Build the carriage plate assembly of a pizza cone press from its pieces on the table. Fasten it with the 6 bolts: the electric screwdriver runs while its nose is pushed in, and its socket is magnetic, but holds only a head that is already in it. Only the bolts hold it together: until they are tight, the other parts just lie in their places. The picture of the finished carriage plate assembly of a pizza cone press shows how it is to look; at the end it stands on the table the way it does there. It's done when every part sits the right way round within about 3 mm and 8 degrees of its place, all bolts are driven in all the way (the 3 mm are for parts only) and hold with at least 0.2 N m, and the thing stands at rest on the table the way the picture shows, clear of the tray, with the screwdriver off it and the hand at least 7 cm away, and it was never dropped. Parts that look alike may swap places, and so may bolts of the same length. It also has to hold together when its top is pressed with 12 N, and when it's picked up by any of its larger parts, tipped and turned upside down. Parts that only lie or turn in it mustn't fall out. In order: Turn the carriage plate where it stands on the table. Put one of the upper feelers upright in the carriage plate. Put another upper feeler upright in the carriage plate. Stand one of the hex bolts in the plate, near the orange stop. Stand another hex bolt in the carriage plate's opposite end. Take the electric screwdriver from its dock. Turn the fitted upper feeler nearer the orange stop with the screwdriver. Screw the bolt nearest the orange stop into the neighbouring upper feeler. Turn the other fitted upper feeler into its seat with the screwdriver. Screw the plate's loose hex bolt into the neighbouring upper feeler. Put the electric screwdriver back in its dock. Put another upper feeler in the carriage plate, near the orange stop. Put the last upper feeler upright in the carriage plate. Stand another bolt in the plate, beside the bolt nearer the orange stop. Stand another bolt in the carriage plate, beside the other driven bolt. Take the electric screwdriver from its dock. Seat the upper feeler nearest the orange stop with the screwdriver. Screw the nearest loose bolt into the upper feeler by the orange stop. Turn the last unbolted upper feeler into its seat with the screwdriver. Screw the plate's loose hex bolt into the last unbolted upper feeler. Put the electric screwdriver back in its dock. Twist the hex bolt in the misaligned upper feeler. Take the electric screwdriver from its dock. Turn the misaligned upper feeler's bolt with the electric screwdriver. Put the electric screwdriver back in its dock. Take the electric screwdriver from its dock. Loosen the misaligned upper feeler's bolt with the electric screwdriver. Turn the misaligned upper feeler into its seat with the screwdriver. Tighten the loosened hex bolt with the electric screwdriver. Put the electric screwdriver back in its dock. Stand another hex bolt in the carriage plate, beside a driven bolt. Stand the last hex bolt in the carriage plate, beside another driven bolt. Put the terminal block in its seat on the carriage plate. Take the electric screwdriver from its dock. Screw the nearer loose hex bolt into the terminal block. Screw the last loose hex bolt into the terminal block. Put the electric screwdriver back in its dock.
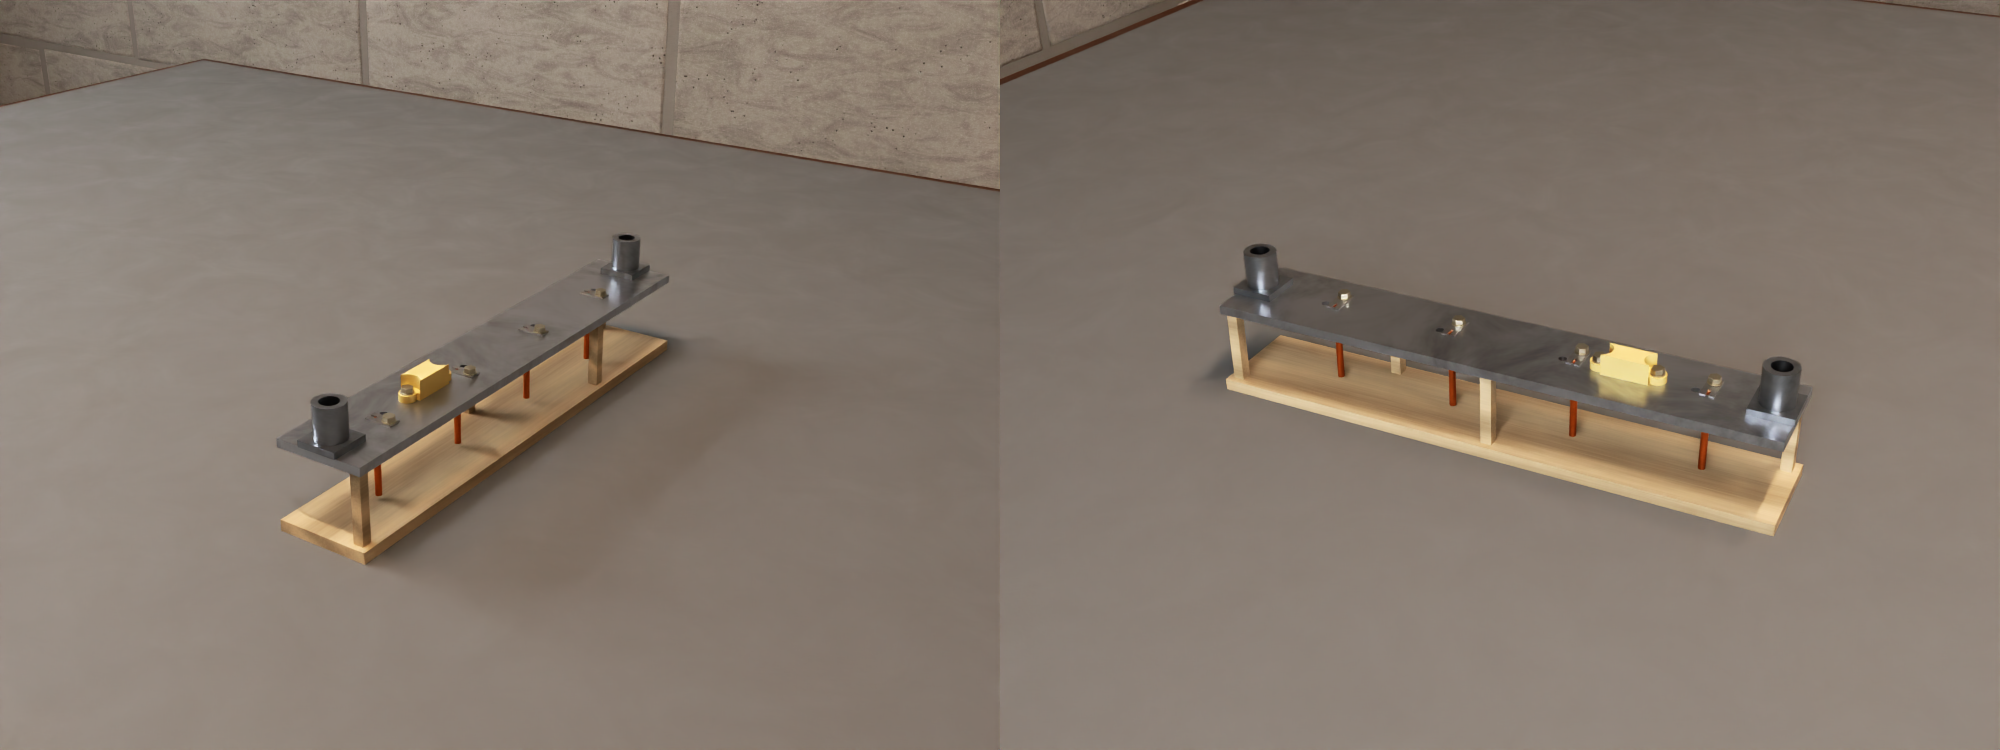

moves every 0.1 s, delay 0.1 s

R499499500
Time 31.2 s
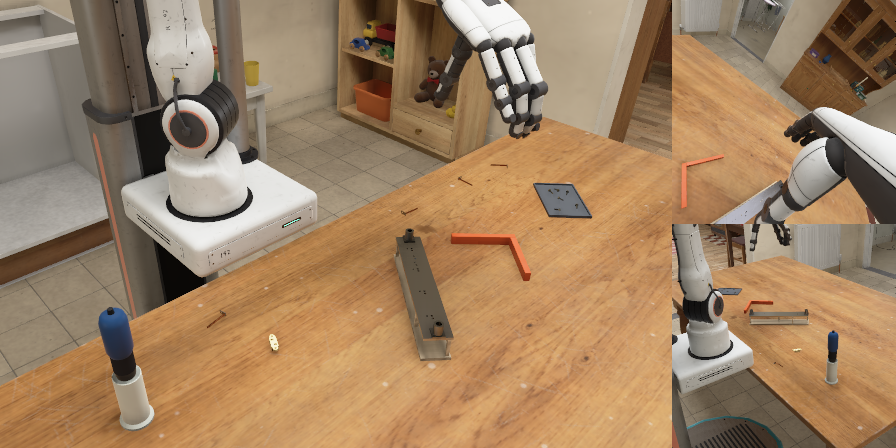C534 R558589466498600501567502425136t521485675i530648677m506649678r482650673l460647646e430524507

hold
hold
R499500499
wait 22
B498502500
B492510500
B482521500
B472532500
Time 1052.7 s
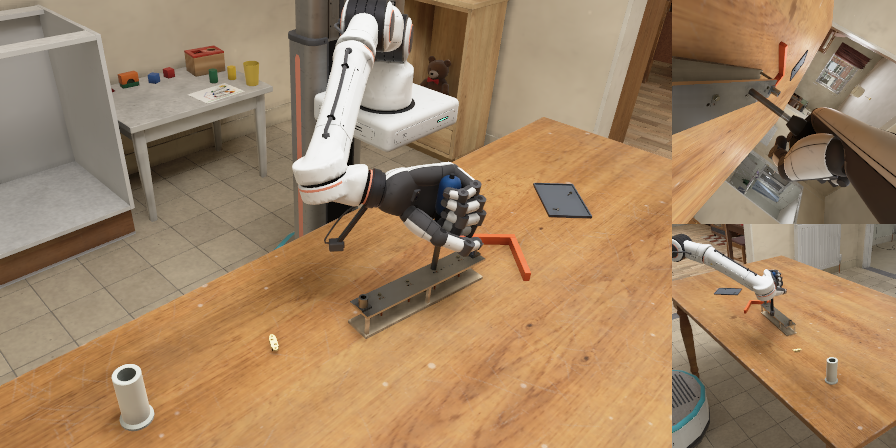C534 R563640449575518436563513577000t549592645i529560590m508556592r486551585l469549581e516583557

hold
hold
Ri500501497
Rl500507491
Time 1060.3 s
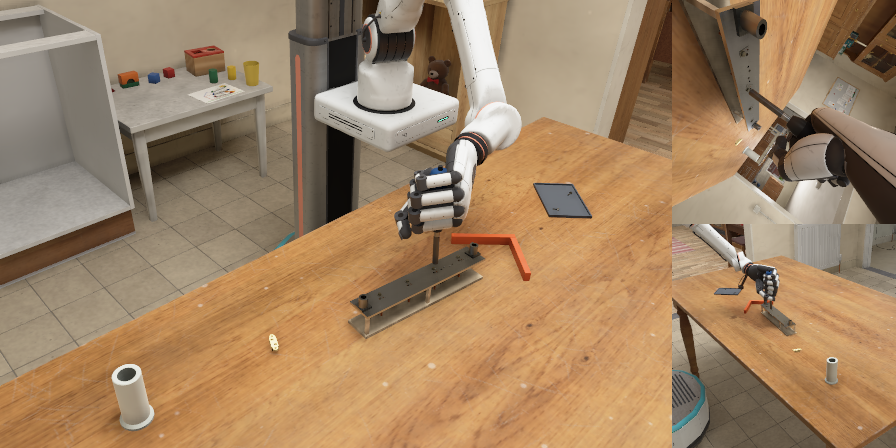C534 R523638462404519479523515404000t549592645i530560590m508556592r486551585l469549581e552546582

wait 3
Rr499509493
Ri500501496
hold
hold
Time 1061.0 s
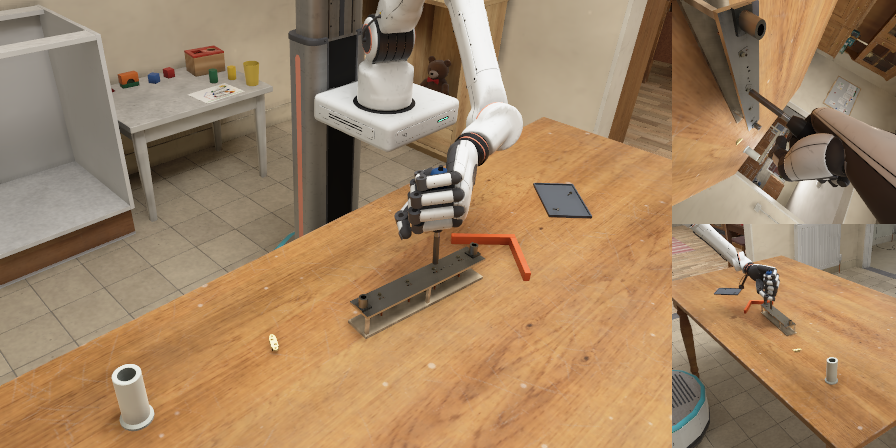C534 R523638462404519480523515404000t549592645i530560590m508556592r486551585l469549581e552546582

hold
Rl500507491
hold
Ri499502497
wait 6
Ri501501497
R500498501499500499500
R501498500499500501500l499507492
R501499500499500502500
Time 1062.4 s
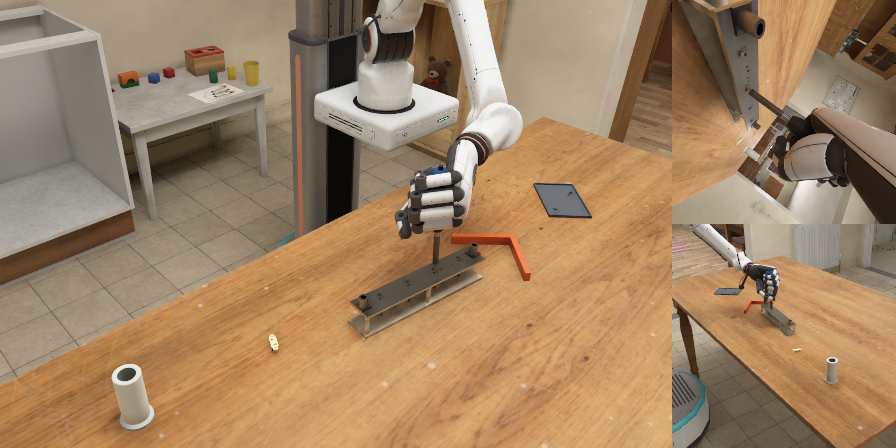C534 R523638462404518480522514404000t549592645i530559590m508556592r486551585l469549581e552546582

R502499500499500503500
Ri500502497
R501499501l500507492
hold
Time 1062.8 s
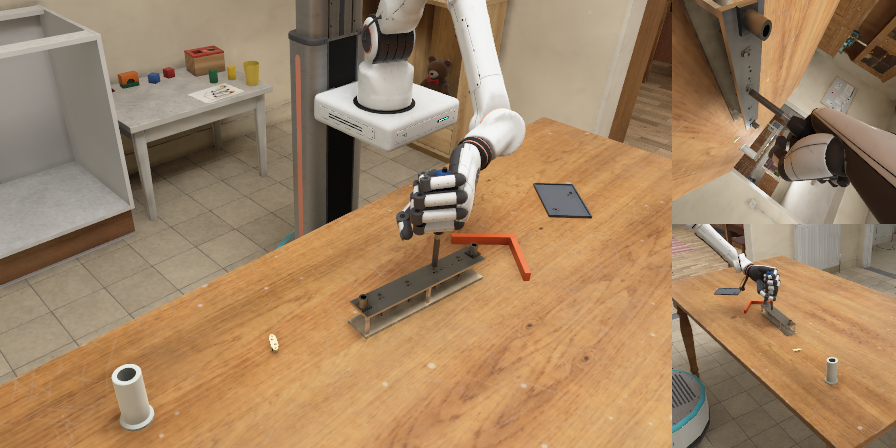C534 R524638462403514480522514403000t549592645i529560590m508556592r486551585l469549581e553548580

hold
hold
hold
R499498501
Rm500510494
R499498501
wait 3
Rr499510494
R500499502i499502497
hold
R500498502
hold
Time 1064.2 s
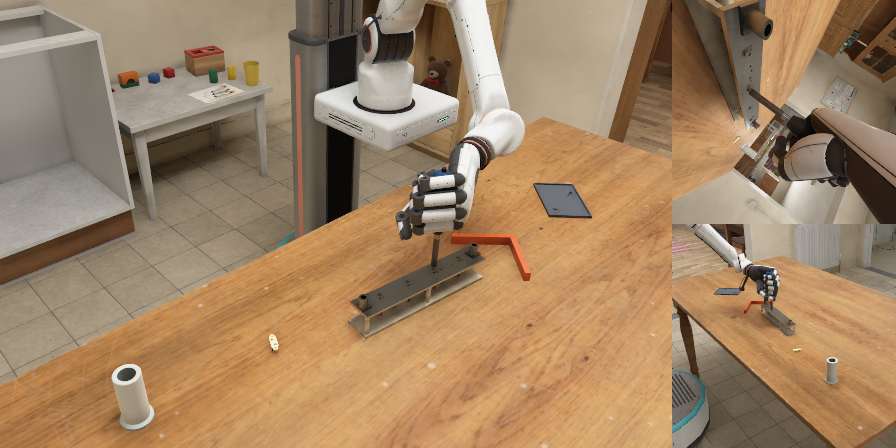C534 R524638462403514480522514403000t549592645i529560590m508556592r486551586l469549581e553548580

Rr499509493
Ri500501497
hold
R500499501500500500500i501501497
R500500500501500500500
R500501500501500500500
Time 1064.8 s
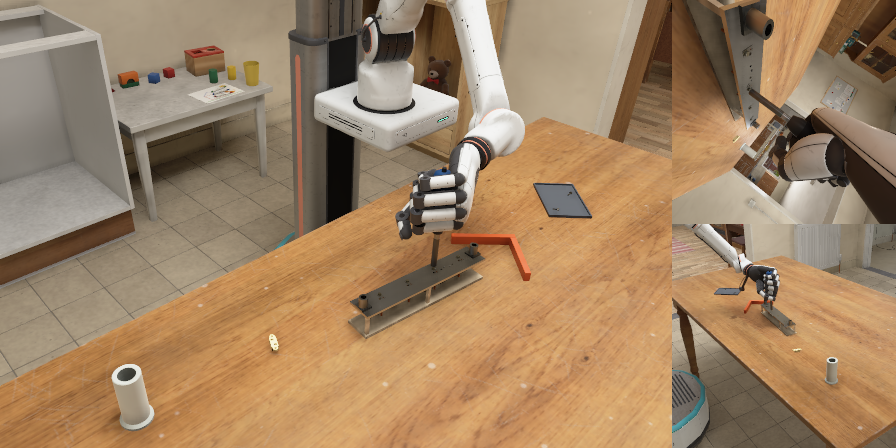C534 R524638462403513480522514404000t549592645i529560590m508556592r486551585l469549581e553548580

Rm499509493
R499500501l499507491
R499500501
R499501501
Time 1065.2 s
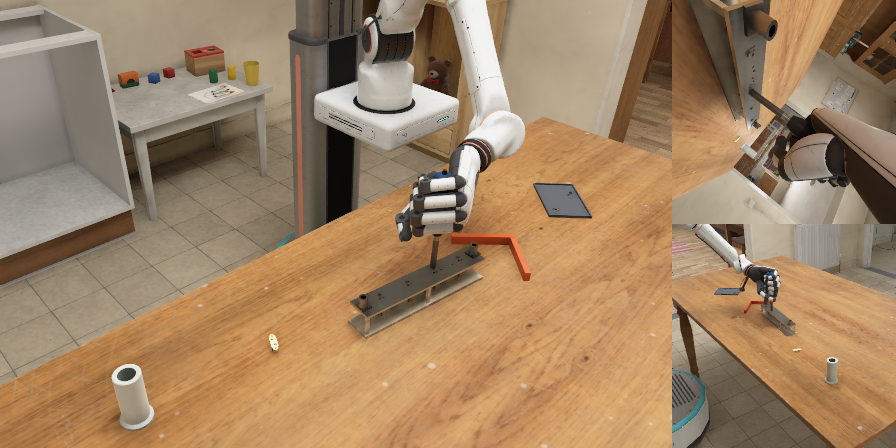C534 R524638462403513480522515404000t549592645i530559590m507556591r486551585l469549581e553548580

hold
hold
R500500502
hold
R501499502
